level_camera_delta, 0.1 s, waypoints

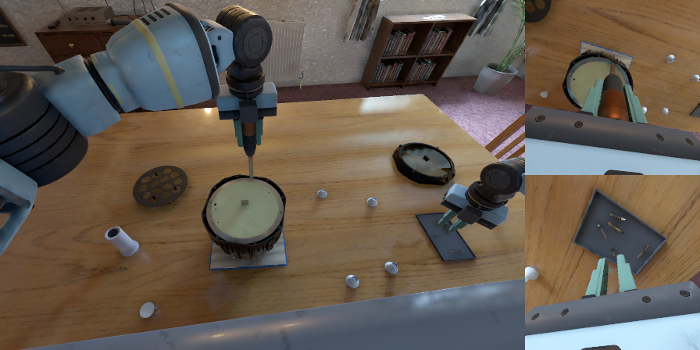R 519 562 305, 0 100 0, 75 0 -66, 16. L -30 328 392, 0 100 1, 99 0 12, 30. Base. Camera 626, 0 75 66, 100 0 0

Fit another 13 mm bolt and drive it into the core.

R500500500 L502498501500500500470 B500500500
